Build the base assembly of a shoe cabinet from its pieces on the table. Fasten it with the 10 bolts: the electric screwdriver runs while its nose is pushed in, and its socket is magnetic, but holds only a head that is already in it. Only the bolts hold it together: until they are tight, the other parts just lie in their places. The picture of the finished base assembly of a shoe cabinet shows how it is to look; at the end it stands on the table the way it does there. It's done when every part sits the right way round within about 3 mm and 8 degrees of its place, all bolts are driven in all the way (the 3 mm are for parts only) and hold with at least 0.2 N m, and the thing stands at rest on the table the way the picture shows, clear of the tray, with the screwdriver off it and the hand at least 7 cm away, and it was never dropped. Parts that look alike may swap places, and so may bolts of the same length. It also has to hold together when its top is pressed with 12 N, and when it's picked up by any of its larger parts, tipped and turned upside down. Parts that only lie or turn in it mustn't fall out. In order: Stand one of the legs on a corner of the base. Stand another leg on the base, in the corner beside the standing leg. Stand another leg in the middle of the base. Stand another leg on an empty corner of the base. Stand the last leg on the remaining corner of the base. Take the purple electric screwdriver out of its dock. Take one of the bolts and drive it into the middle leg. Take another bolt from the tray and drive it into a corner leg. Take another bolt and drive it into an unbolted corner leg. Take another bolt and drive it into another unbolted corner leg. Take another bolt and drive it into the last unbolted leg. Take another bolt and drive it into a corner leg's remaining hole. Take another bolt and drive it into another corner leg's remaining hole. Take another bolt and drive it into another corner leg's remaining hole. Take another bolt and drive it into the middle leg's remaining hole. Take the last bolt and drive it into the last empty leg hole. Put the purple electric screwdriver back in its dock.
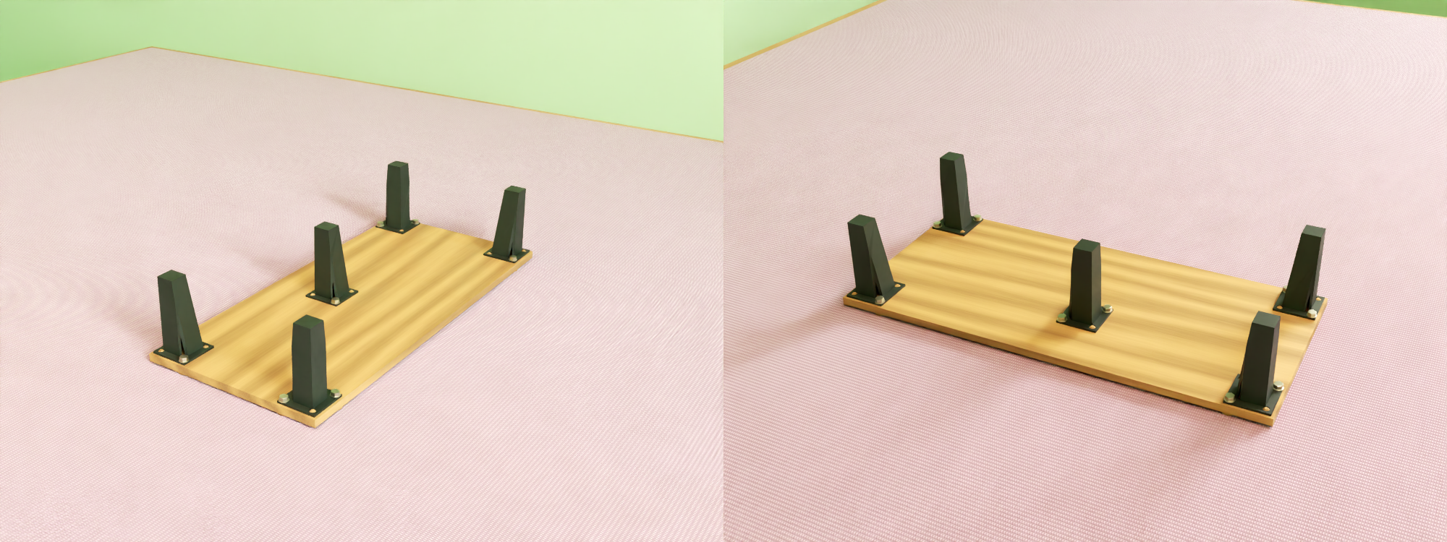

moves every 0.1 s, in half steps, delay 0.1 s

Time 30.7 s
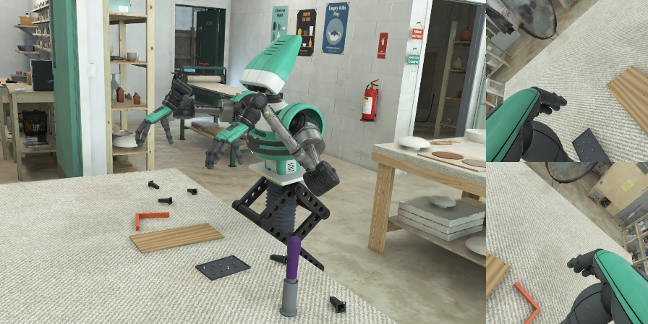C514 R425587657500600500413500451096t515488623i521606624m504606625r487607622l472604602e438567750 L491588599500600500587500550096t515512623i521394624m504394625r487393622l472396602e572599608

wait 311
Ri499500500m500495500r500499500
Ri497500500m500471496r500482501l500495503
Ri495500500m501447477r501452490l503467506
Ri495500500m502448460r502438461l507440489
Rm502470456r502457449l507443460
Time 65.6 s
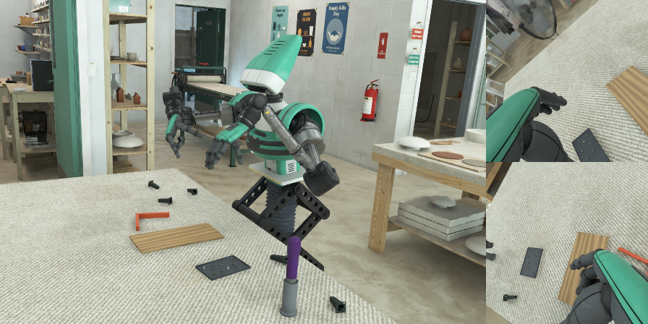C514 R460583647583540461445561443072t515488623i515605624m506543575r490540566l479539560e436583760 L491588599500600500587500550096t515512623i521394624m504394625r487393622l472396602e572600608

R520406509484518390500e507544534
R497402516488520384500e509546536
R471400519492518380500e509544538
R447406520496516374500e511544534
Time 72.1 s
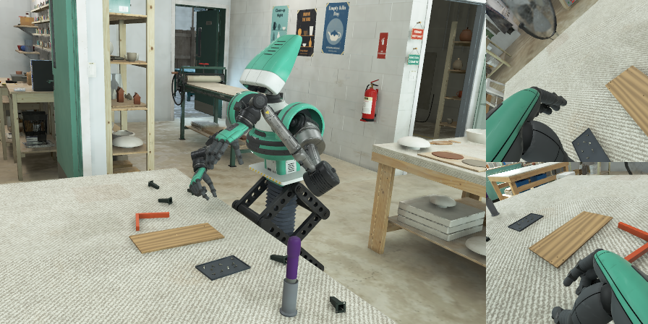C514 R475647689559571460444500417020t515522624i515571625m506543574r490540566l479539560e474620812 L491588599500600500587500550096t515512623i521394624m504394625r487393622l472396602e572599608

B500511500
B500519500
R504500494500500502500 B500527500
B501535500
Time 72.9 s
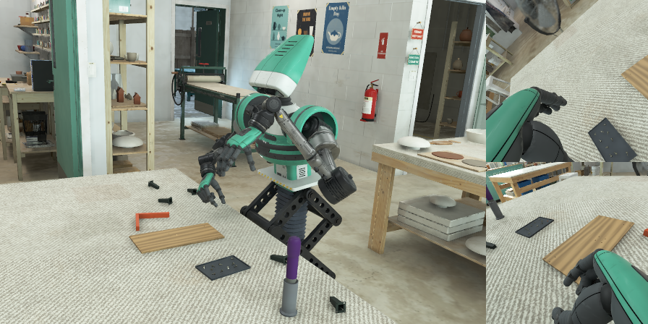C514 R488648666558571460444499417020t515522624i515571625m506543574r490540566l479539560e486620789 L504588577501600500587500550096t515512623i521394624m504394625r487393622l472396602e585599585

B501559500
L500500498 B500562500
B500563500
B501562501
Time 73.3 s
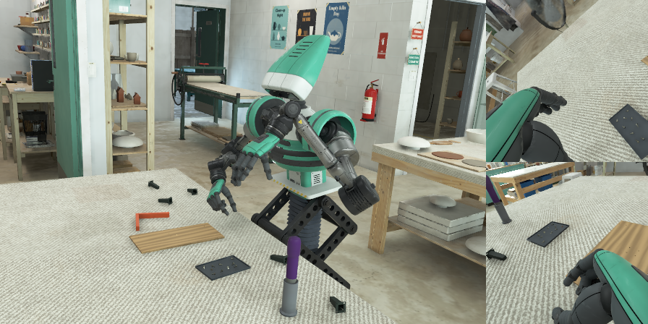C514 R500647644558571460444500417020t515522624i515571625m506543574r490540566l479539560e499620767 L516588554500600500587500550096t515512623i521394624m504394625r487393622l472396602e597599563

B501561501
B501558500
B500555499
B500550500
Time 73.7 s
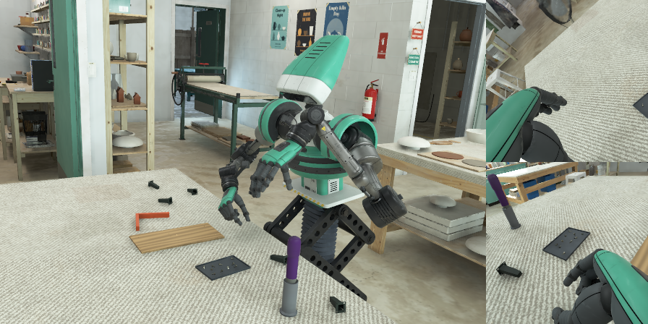C514 R510647625558571460444500417020t515522624i515571625m506543574r490540566l479539560e508620751 L527588535500600500587500550096t515512623i521394624m504394625r487393622l472396602e606599546

B500545500
B501538500
B501531500
B500523500
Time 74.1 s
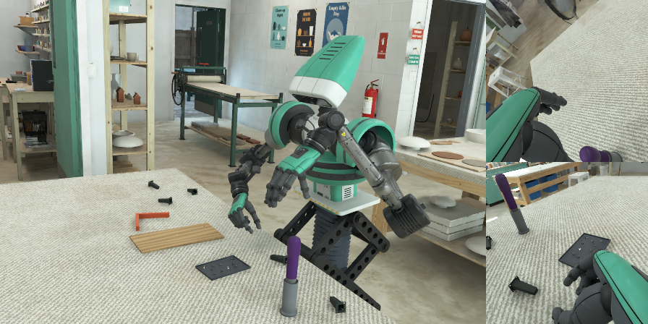C514 R519647609558571460444500417020t515522624i515571625m506543574r490540566l479539560e517620734 L536588519500600500587500550096t515512623i521394624m504394625r487393622l472396602e615599530

B500516500
hold
hold
hold
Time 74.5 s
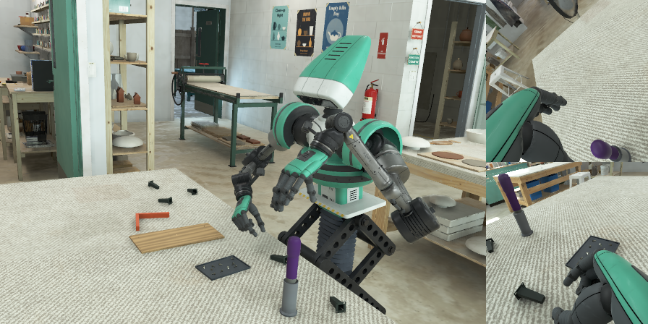C514 R522647604558571460444500417020t515522624i515571625m506543574r490540566l479539560e520620728 L539588515500600500587500550096t515512623i521394624m504394625r487393622l472396602e619599523

hold
hold
hold
hold
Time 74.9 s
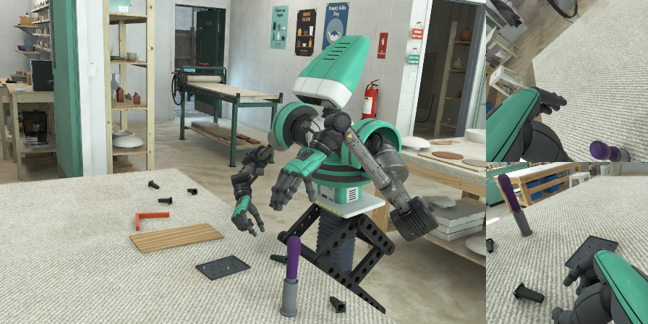C514 R522647604558571460444500417020t515522624i515571625m506543574r490540566l479539560e520620728 L538588515500600500587500550096t515512623i521394624m504394625r487393622l472396602e619599524

hold
hold
hold
hold
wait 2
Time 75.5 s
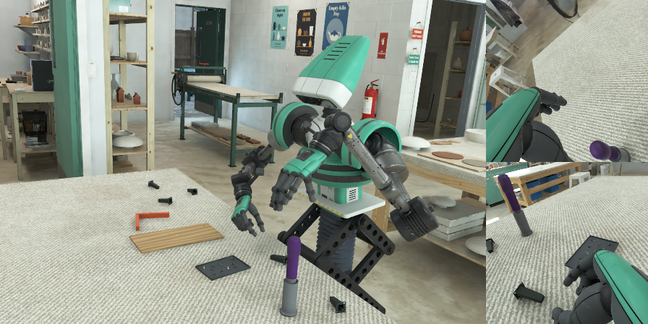C514 R522647605558571460444500417020t515522624i515571625m506543574r490540566l479539560e520620728 L538588515500600500587500550096t515512623i521394624m504394625r487393622l472396602e619599524

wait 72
R502502498
R508508490500502500500
R515516481500504500500
R529528471500508500500
R539538463500510500500
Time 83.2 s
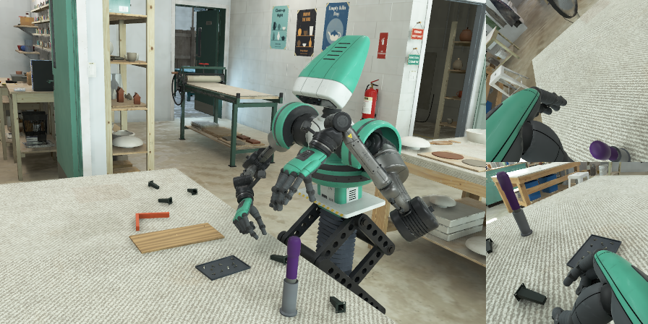C514 R524650602558571459442500418020t515522624i515571625m506543574r490540566l479539560e522622726 L538588515500600500587500550096t515512623i521394624m504394625r487393622l472396602e619599524

R543540461500510500500
R539538463500508500500t500501500i499499500
R529536473
R518532485500502500500i500499500
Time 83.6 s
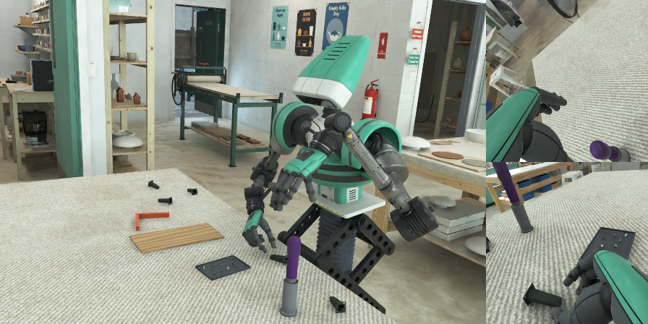C514 R532658594555570455437500422019t515523624i515571625m506543574r490540566l479539560e530631720 L538588515500600500587500550096t515512623i521394624m504394625r487393622l472396602e619599524

R510526494
R508516496
R506508498
hold
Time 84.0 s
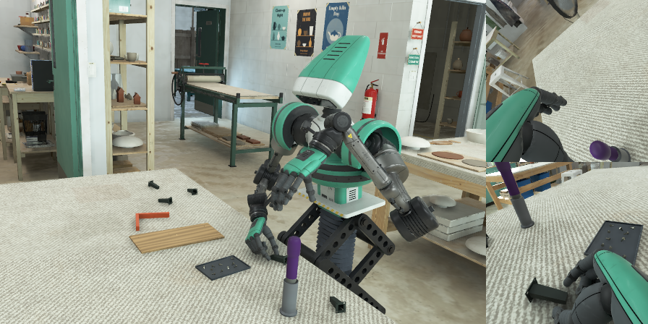C514 R534663592555570455437500422019t515523624i515571626m506543574r490540566l479539560e533633717 L538588515500600500587500550096t515512623i521394624m504394625r487393622l472396602e619599524

R500500500
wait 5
R500504500
R500508500
R500500500
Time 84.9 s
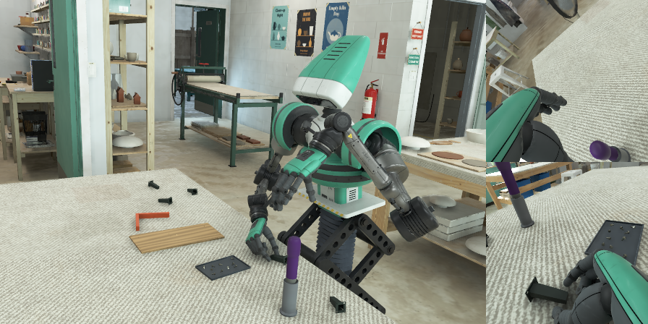C514 R534663592555570455437500422019t516523624i515571626m506543574r490540566l479539560e534633717 L538588515500600500587500550096t515512623i521394624m504394625r487393622l472396602e619599524

hold
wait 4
Ri500499500
Rt500505500i500495500
R502500500
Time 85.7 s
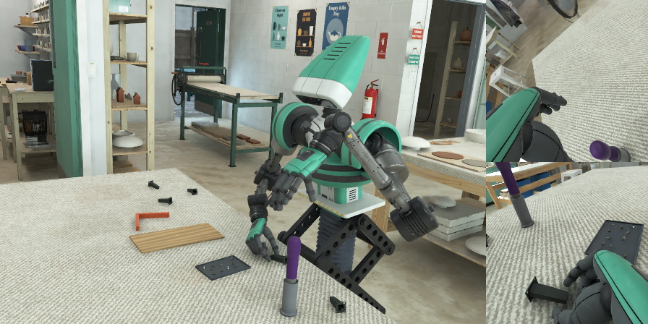C514 R534663592555570455437500422017t515524624i515569626m506543574r490540566l479539560e534633717 L538588515500600500587500550096t515512623i521394624m504394625r487393622l472396602e619599524

Ri500494500
Rt499504500i500494500
Rt499504500i500494500
Rt499504500i500494500
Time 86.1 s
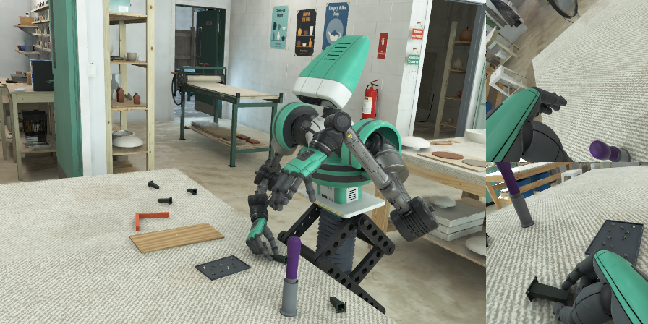C514 R534663592555570455437500422008t516529625i515562626m506543574r490540566l479539560e534633717 L538588515500600500587500550096t515512623i521394624m504394625r487393622l472396602e619599524

Rt499505500i500494500
Rt500505500i501494500
Rt500501500
Rt500505498i501494498
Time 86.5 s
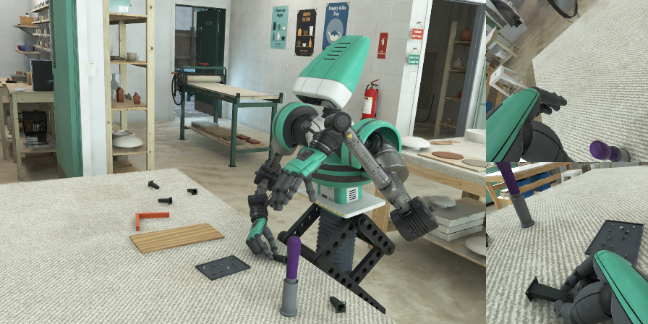C514 R534663592555570455437500422004t516532625i516558627m506543574r490540566l479539560e534633717 L538588515500600500587500550096t515512623i521394624m504394625r487393622l472396602e619599524

Rt500509497i502490496m500500497r500500497l501501498
Rt500513496i502489495
Rm500500497r500500497l501500497
Rt500513496i501489496m500500497r500500497l501500497
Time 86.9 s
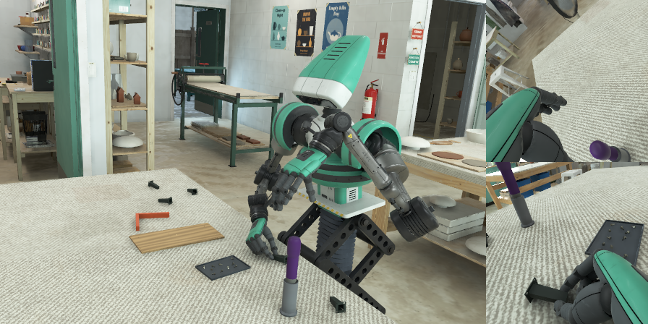C514 R534663592555570455437500422002t516532624i517556625m506543571r490540563l479540558e534633717 L538588515500600500587500550096t515512623i521394624m504394625r487393622l472396602e619599524

Rm500500497
Rm500500497r500500497l500500498
Rt501512497i502488496m500500497r500501497l500500498
Rm500500497l500500498
Rm500500497r500501497l500501498
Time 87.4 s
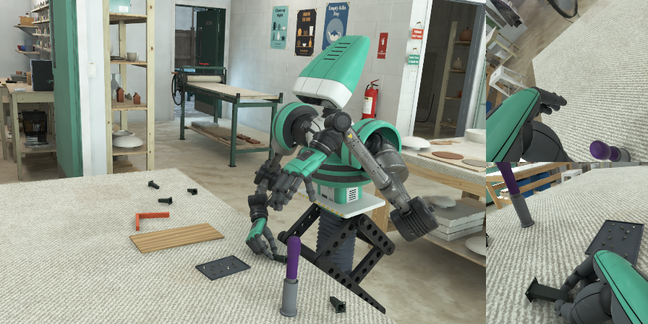C514 R534663592555570455437500422002t515533624i516557626m506544567r490540559l479540554e534633717 L538588515500600500587500550096t515512623i521394624m504394625r487393622l472396602e619599524

Rm500500497l500501498
Rr500501498
Rm500501498l500501499
Rr500502499
Rl500501499
hold
Rr499501500
hold
R500494500
R500484500
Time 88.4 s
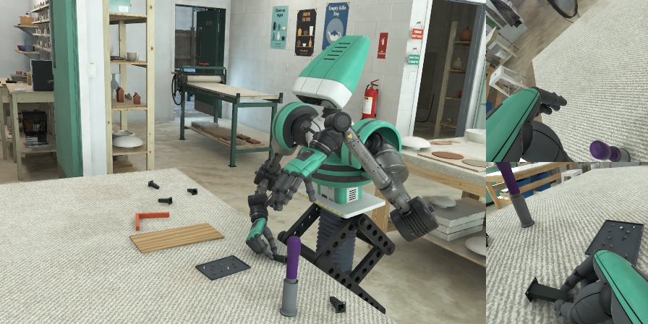C514 R534663592555570455437500422003t516533624i516557626m506545563r490543556l478542551e534633717 L538588515500600500587500550096t515512623i521394624m504394625r487393622l472396602e619599524

R500468500
R502454502
R502454502
R500464500
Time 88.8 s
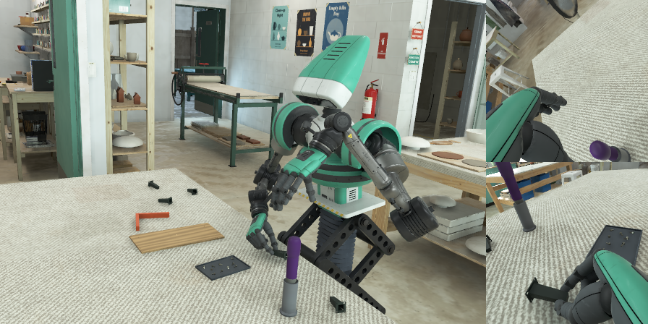C514 R534656592555570455437500422003t515533624i516557626m506545563r490543556l478542551e533633717 L538588515500600500587500550096t515512623i521394624m504394625r487393622l472396602e619599524

R500478500
hold
R500498500t502512496
hold
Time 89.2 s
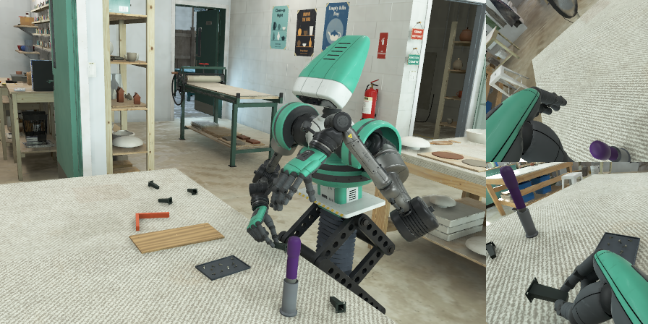C514 R534652592555570455437500422003t515533624i516557626m506545563r490543556l478542551e532633717 L538588515500600500587500550096t515512623i521394624m504394625r487393622l472396602e619599524

hold
hold
hold
hold
hold
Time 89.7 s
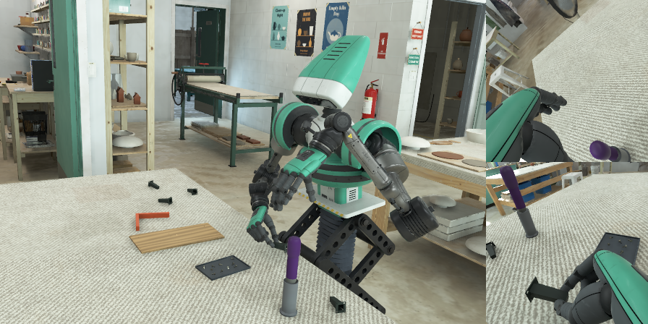C514 R534652592555570455437500422003t516533624i516557626m506545563r490543556l478542551e532633717 L538588515500600500587500550096t515512623i521394624m504394625r487393622l472396602e619599524

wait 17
Rt501512497
hold
hold
Rt501512496
hold
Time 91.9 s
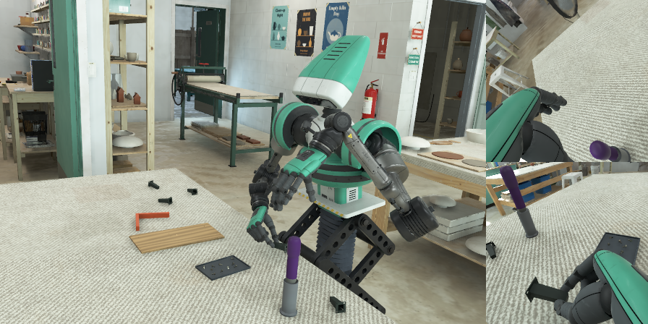C514 R534652592555570455437500422003t516533625i516557626m506545563r490543556l478542551e532633717 L538588515500600500587500550096t515512623i521394624m504394625r487393622l472396602e619599524

hold
hold
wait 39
R496498500502502502500
R484496503504502506500
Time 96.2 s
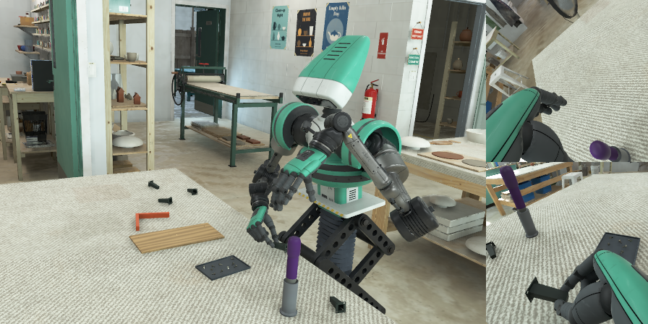C514 R534652592555571455437500422003t516533624i516557626m506545563r490543556l478542551e532633717 L538588515500600500587500550096t515512623i521394624m504394625r487393622l472396602e619599524

R466492505508504510500
R442490512517504517500
R422488515521506523500
R411486517523506527500
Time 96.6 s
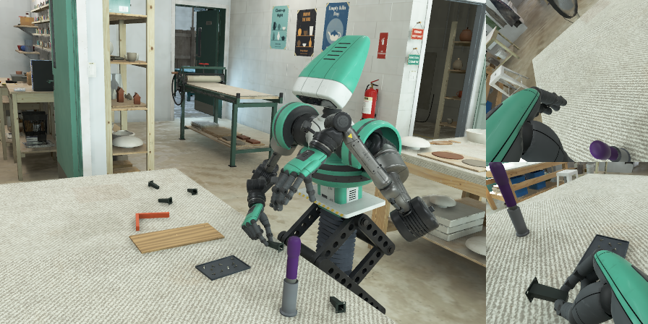C514 R527651593549577459435500424003t516533624i516557626m506545563r490543556l478542551e529632715 L538588515500600500587500550096t515512623i521394624m504394625r487393622l472396602e619599524

R407486519525508529500
R407484519527508529500
R409486517527508527500
R409486517527508527500
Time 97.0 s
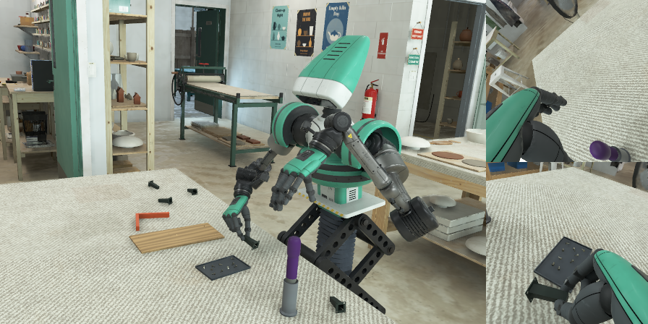C514 R508649598530591472431500428003t516533624i516557626m506545563r490543556l478542551e519629711 L538588515500600500587500550096t515512623i521394624m504394625r487393622l472396602e619599524

R409488519529508527500
R407490517529508527500
R404492515529506527500
R404490513529506527500
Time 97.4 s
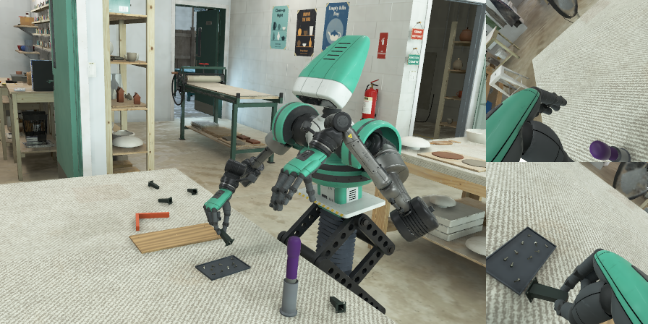C514 R488647602511599490427501432003t516533624i516557626m506545563r490543556l478542551e510625705 L538588515500600500587500550096t515512623i521394624m504394625r487393622l472396602e619599524

R404488513529508525500
R402486515529508525500
R402486515529508525500
R404488513529508525500
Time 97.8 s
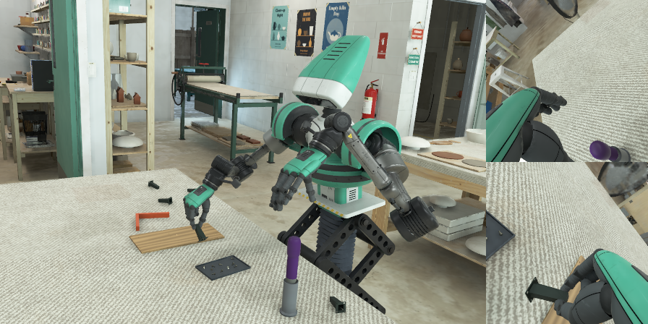C514 R464645607491599513423502436003t516533624i516557626m506545563r490543556l478542551e501619696 L538588515500600500587500550096t515512623i521394624m504394625r487393622l472396602e619599524

R406488511531508525500
R408490511531506525500
R410494515531506523500e475468467
R411496519531506523500
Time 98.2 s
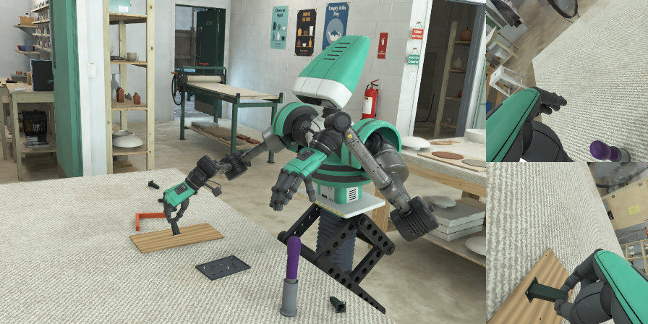C514 R444642610476590536419502441003t516533624i516557626m506545563r490543556l478542551e495613688 L538588515500600500587500550096t515512623i521394624m504394625r487393622l472396602e619599524

R407494519531508523500
R404494515531508523500
R408496513531506521500
R418504511527504519500
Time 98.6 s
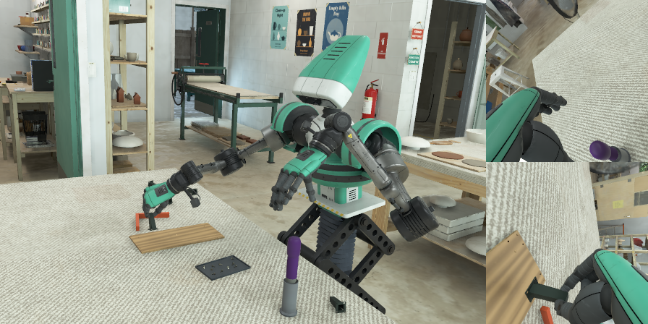C514 R426641615468578554416503446003t516533624i516557626m506545563r490543556l478542551e492608681 L538588515500600500587500550096t515512623i521394624m504394625r487393622l472396602e619599524

R438514510521504515500
R468524505
R492524502
R502516500500498502500
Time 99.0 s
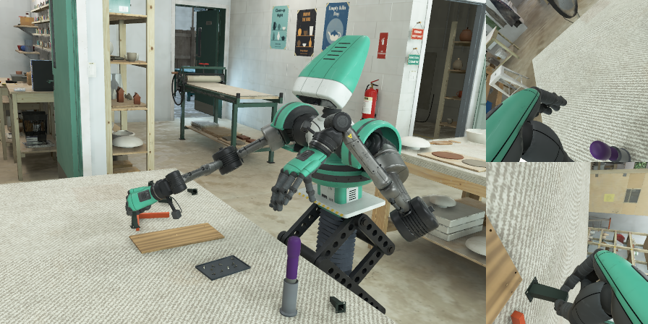C514 R413643617463565566414502450002t516533624i516557626m506545563r490543556l478542551e491605673 L538588515500600500587500550096t515512623i521394624m504394625r487393622l472396602e619599524

hold
hold
hold
hold
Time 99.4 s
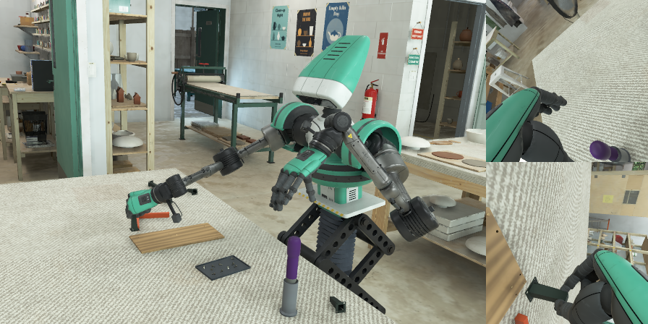C514 R413645617462564566414502449002t516533624i516557626m506545563r490543556l478542551e492606673 L538588515500600500587500550096t515512623i521394624m504394625r487393622l472396602e619599524

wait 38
R500504500
R502510500
R504518498500498500500
R504524496
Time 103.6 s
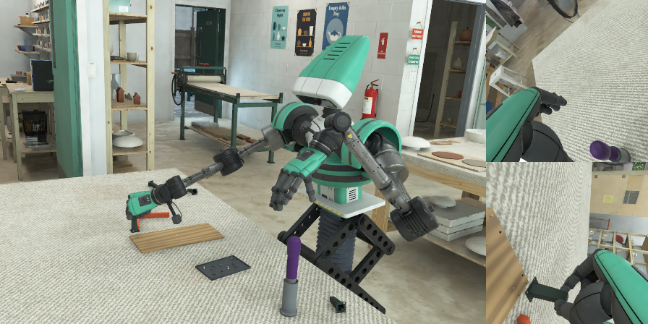C514 R413647617462565566414502448002t516533624i516557626m506545563r490543556l478542551e492606673 L538588515500600500587500550096t515512623i521394624m504394625r487393622l472396602e619599524

R502522498
R502516498
R502508500
R500504500
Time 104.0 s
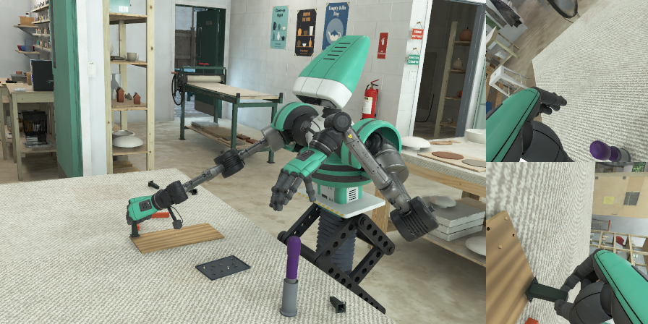C514 R414650616461565566415502448002t516533624i516557626m506545563r490543556l478542551e493607672 L538588515500600500587500550096t515512623i521394624m504394625r487393622l472396602e619599524

R498502502
R498502502
hold
R500500504
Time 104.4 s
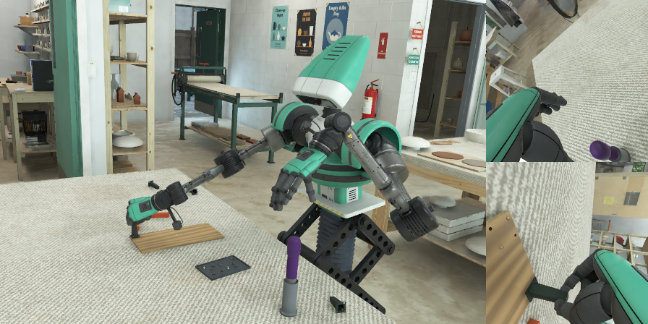C514 R413651617461565566415502448002t516533624i516557626m506545563r490543556l478542551e493608672 L538588515500600500587500550096t515512623i521394624m504394625r487393622l472396602e619599524

R502498502
R502500498
R502500496
hold
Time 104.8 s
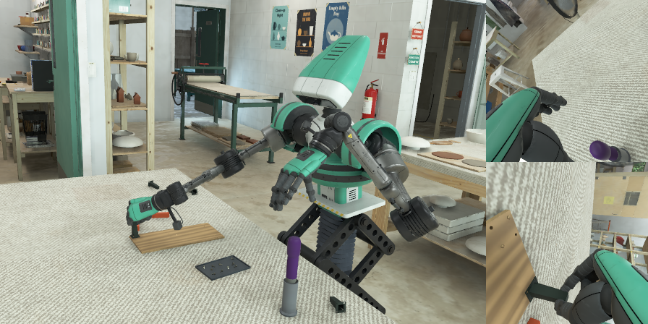C514 R414651617461565566415502448002t516533624i516557626m506545563r490543556l478542551e493608672 L538588515500600500587500550096t515512623i521394624m504394625r487393622l472396602e619599524

R500500500
R498500500
R498500502
R500500502
hold
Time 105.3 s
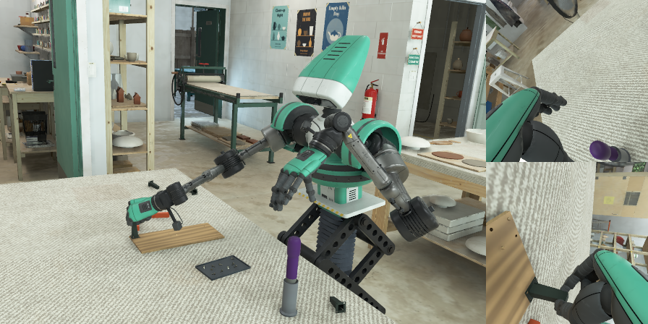C514 R413651617461565566415502448002t516533624i516557626m506545563r490543556l478542551e493608672 L538588515500600500587500550096t515512623i521394624m504394625r487393622l472396602e619599524

hold
R500500500
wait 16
Rt501511497
Ri502487496
hold
hold
hold
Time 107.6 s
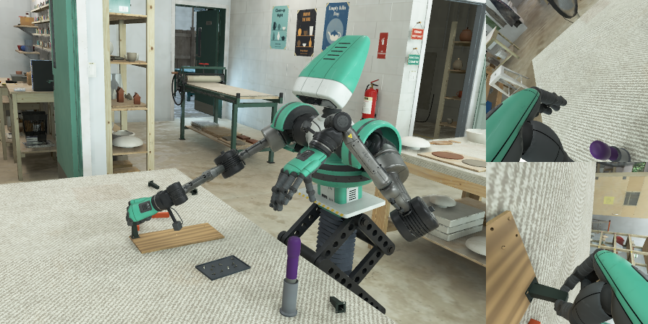C514 R413651617461565566415502448003t516533624i516556626m506545563r490543556l478542551e493608672 L538588515500600500587500550096t515512623i521394624m504394625r487393622l472396602e619599524

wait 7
Ri502488495
Rt500508498i501492497
Rt500502500i500498500
Rt500499500i500501500
Rt500499500i500501500
Rt501498500i500502500
Rt501498500i500502500
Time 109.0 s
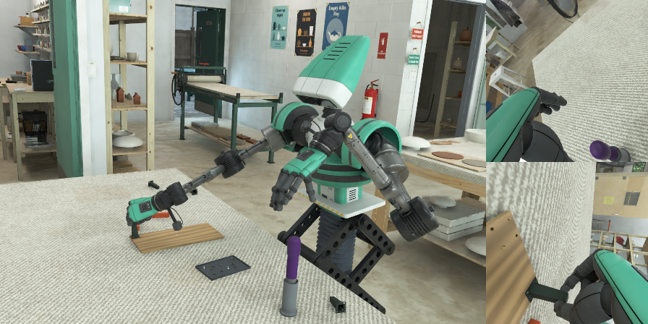C514 R413651617461565566415502448006t515531625i516558626m506545563r490543556l478542551e493608672 L538588515500600500587500550096t515512623i521394624m504394625r487393622l472396602e619599524

Rt500494499i499508499m500500502r500499502l500499501
Rt499496499i499507499m500500504r500498506l501497503
Rt499499500m500499504r500499504l500499504
Rm500499507r501497504l501499503
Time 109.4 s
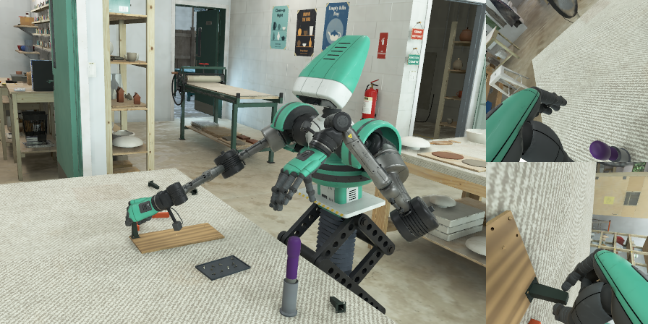C514 R413651617461565566415502448013t515526624i515565625m506545566r490542560l478540553e493608672 L538588515500600500587500550096t515512623i521394624m504394625r487393622l472396602e619599524

Rt500502500m500500504r500498504l500501504
Ri500499500m500501504r500499505l501499504
Rt500501500i500499500m500500502l501499504
Rm500500502
